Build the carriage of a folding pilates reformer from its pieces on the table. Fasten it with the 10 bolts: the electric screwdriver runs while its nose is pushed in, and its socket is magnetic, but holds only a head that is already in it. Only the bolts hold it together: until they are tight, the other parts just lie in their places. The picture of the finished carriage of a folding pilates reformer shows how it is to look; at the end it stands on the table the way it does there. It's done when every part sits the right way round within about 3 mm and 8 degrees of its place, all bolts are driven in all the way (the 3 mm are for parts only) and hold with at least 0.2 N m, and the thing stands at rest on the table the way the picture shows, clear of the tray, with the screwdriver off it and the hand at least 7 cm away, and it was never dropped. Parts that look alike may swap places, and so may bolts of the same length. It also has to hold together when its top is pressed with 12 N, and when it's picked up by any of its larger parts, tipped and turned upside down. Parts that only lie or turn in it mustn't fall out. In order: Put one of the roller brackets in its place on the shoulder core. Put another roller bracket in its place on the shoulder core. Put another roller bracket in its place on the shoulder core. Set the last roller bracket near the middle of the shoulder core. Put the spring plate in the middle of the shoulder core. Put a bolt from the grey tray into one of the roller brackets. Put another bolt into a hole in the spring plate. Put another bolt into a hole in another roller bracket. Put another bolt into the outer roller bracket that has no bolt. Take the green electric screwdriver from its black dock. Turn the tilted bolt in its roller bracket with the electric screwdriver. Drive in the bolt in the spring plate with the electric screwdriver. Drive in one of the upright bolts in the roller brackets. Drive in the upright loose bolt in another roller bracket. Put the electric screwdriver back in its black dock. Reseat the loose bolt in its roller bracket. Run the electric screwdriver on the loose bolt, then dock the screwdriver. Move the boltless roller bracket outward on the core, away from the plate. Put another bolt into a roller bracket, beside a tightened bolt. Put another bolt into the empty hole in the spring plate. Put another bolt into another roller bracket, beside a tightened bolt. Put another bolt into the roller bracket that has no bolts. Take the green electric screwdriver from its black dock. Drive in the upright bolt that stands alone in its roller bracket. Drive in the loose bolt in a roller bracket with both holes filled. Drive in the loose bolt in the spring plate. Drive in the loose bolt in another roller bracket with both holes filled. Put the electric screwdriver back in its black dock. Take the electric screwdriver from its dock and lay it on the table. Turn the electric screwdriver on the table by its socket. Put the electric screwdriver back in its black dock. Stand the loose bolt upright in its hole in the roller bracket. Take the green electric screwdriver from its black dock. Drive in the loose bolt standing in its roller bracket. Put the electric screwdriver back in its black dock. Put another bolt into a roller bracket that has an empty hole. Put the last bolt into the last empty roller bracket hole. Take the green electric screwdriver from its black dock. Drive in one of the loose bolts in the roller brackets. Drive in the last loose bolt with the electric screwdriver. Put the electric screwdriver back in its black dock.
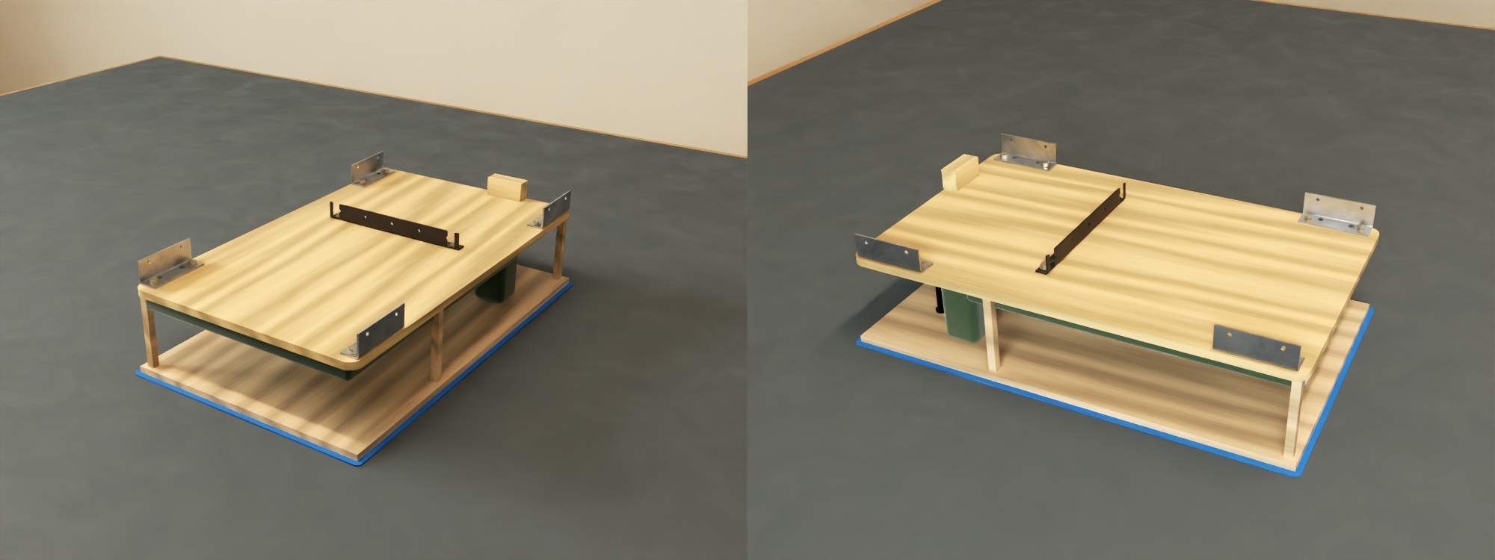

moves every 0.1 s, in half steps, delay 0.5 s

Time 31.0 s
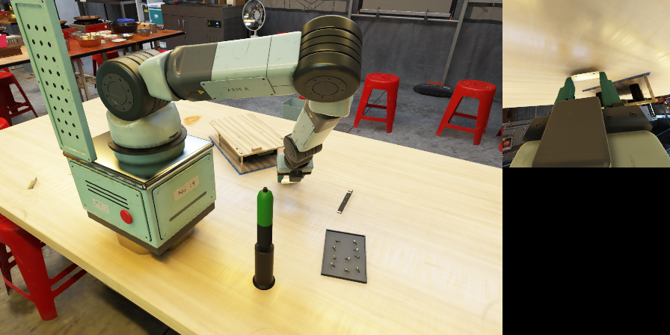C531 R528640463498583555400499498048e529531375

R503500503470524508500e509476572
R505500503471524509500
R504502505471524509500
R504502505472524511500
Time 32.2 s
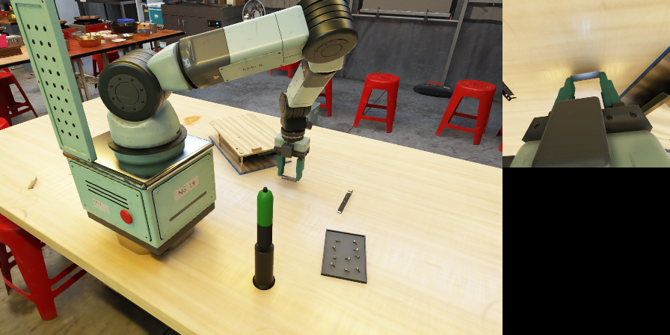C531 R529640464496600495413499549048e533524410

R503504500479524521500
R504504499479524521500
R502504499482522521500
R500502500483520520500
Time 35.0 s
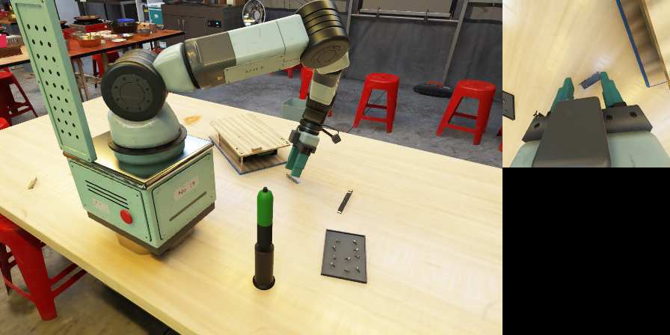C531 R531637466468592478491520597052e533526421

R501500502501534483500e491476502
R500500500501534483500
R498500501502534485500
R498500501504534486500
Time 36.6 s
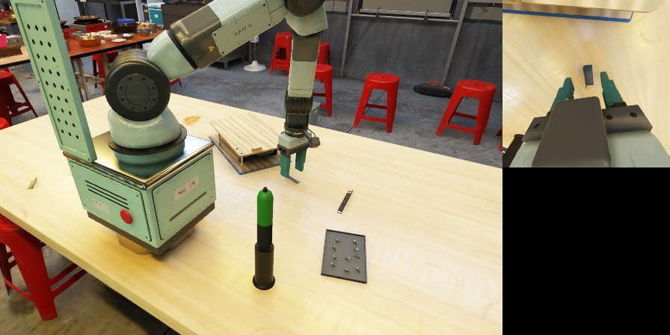C531 R531637466499600500580501560052e521505433

hold
hold
hold
hold
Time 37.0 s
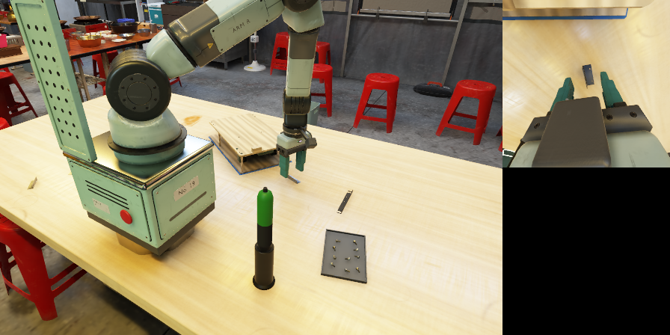C531 R531637466500600500582500557052e521504434

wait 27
R501500502500500500466
R503502503
R507506505
R509508508
R509508508500502500500
R507510505
R505510503
R501510502
R497510500
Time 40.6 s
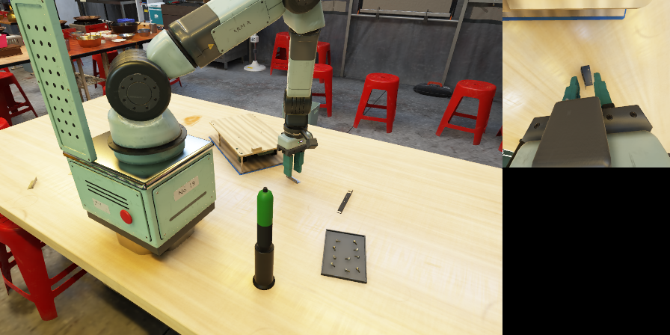C531 R532638467500600500582500557018e522506434

R495508497
R493512495
R492514494
R493514495
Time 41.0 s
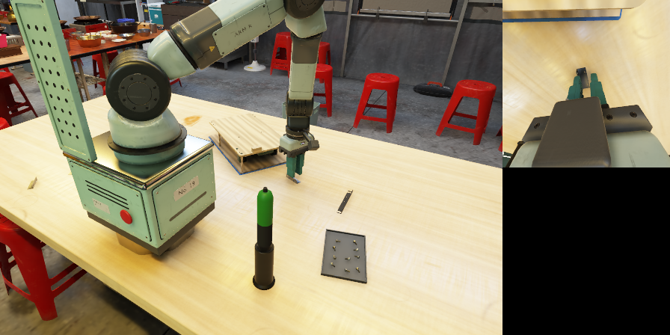C531 R533640468500600500583500556018e523508434

R495512497
R495504497
hold
R498496501
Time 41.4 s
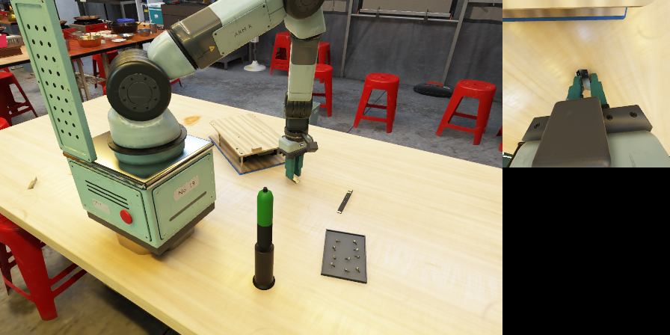C531 R532641467499600500582500557019e522508435

hold
R498498501500500500482
hold
hold
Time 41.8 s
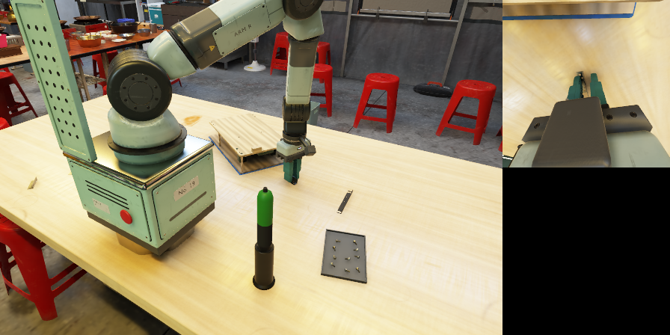C531 R531643466500600500583500556018e522508437

hold
hold
hold
hold
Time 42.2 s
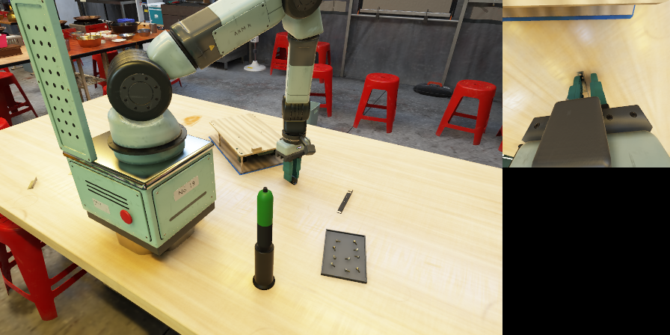C531 R531642467500600500583500556011e522508437

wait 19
R500498500
R502494499
R500486497
R500476497500498500500
R502470499502492499500
R501468502504486499500
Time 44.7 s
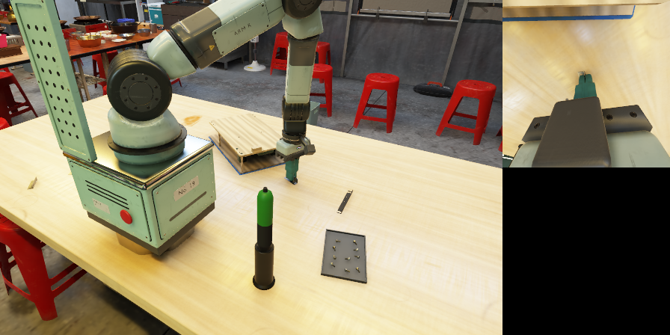C531 R531642467500600500583500556000e522508437

R500470506504480499500
R500474506506474498500
R499480508507468496500
R499482508509464495500
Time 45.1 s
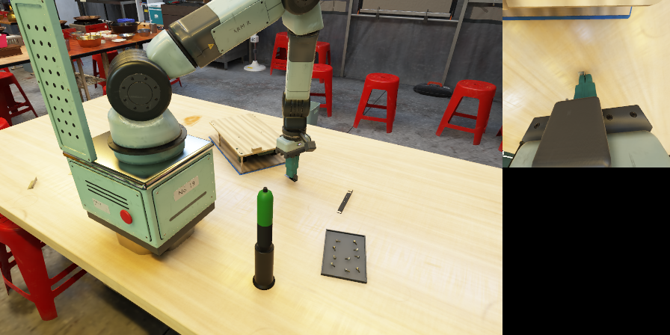C531 R531638466500600501581499558000e521505434

R498484510509462495500
R499484508509462495500
R499484508509462495500
R499484508509462492500
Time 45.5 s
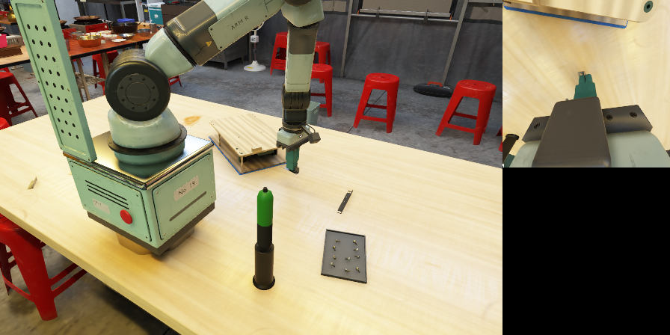C531 R531632467502600505569495572000e520501430

R499484508509464492500
R498484510508464493500e499492480
R499482508508464491500e499492477
R500482506506464489500
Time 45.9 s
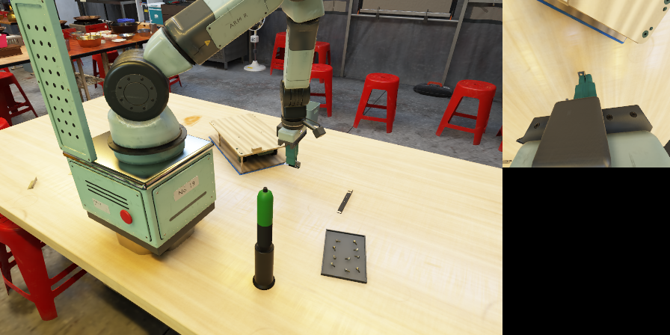C531 R531629469503599512547488588000e520498426

R500480506506462489500
R501482507506462489500
R499484508506464489500
R499484508506464489500
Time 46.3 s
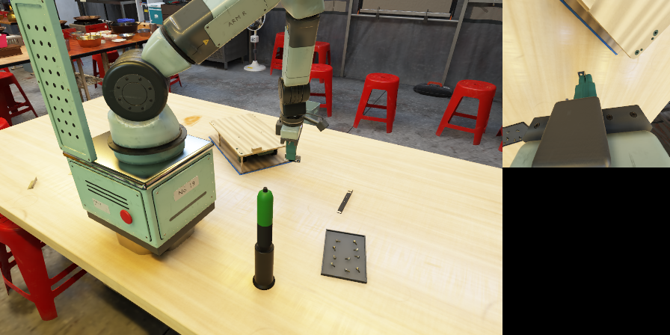C531 R530626471505598519521480596000e519496422

R499484508506464489500
R499482508505464488500
R501484507504464486500
R502484509504464486500
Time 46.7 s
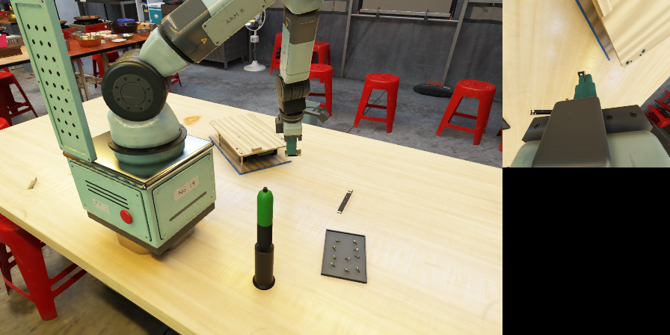C531 R530622473507597525493475597000e517494420

R501484507505466488500
R501482507504466486500
R501482507504466486500
R501482510502464485500
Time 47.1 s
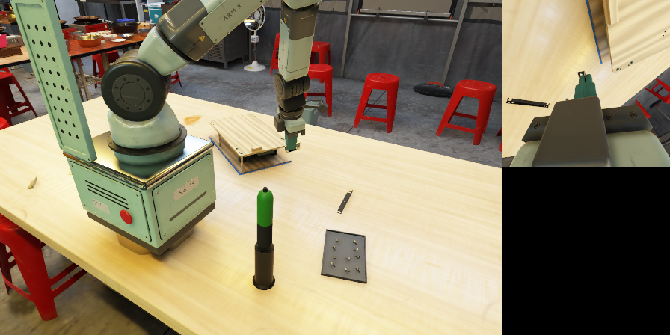C531 R530618474508595531466474590000e516491418

R501484507502464485500
R501484507502466485500
R499484508502466485500
R498484507502466485500
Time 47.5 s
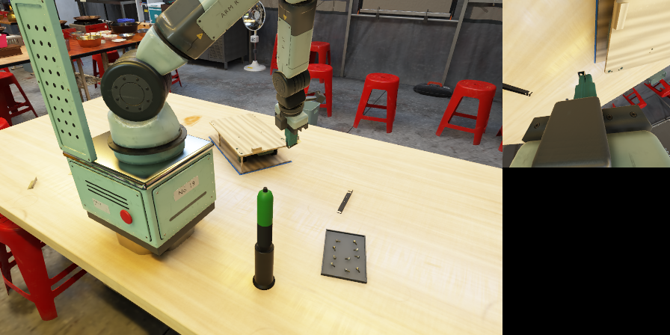C531 R530615476509593536442476578000e514489417

R498484507501466483500
R498484507501468483500
R498484507501466483500
R500484506501466483500
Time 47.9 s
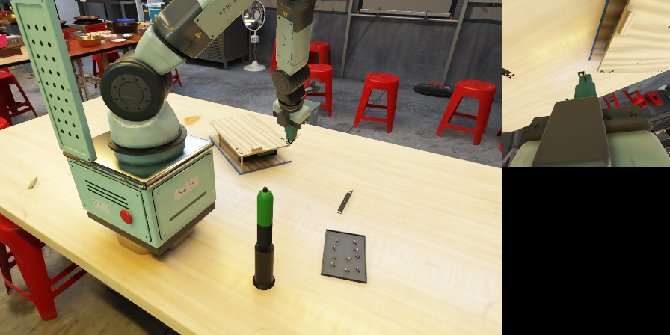C531 R530611478510591540422483560000e513487414

R500484506500466482500
R500484506500468482500
R500482506500466482500
R501482507498466483500
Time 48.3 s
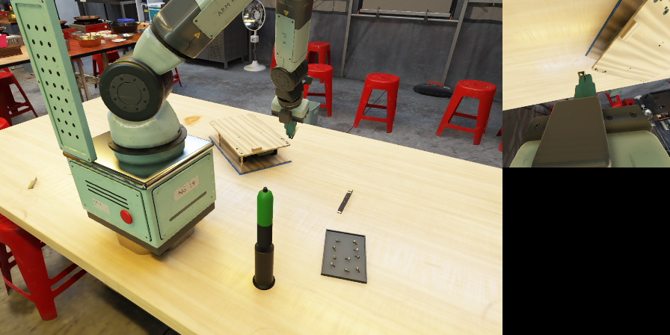C531 R530608479511590543408493538000e512486412

R501482507497466481500
R499484508498468483500
R500484506498468483500
R500484506497468481500
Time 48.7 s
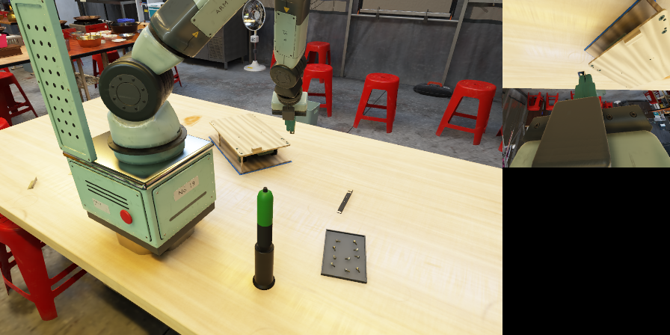C531 R530605480512588546401505515000e511485410

R500484506497468481500
R500482506497466481500
R501482504496468483500
R498484504496468483500
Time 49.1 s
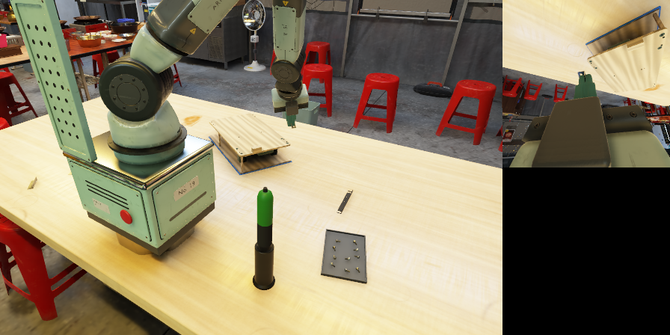C531 R530601482512587547402518491000e508482411

R497484505496468483500
R498484507496468483500
R498484507494468481500
R498484507494468481500
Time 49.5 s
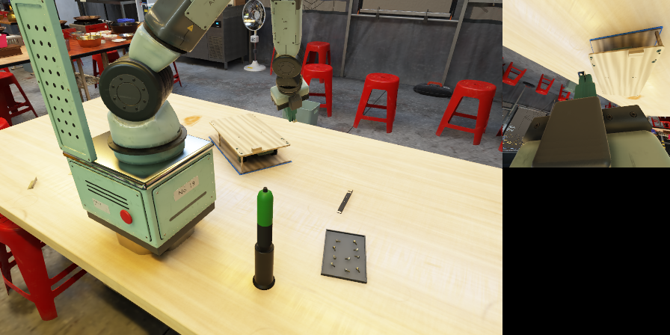C531 R530597483512587548410530468000e505479412

R498484504494468484500
R500484503494466484500
R501484504493466482500
R501486504493468482500
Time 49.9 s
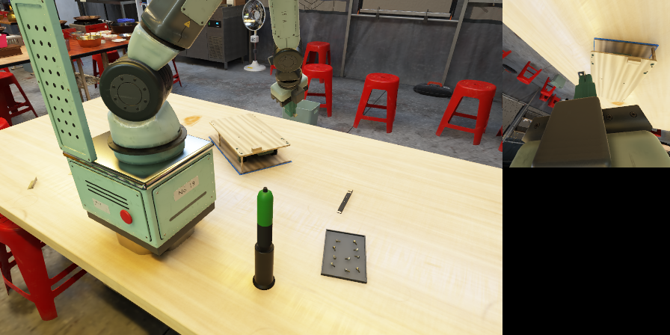C531 R529594484513587548425540447000e501476413

R500488506493468482500
R500494506494468484500
R498498507491466484500
R498504507491468484500
